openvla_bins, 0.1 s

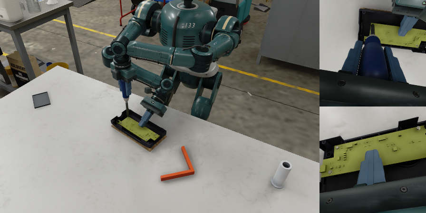R -80 78 1169, -55 82 -15, -76 -41 50, 0. L -147 -69 1123, 0 76 64, 70 46 -55, 34. Base. Camera 854, 0 -77 -64

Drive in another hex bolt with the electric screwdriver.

128 128 128 128 128 128 1 128 129 128 128 128 128 0 128 128 128
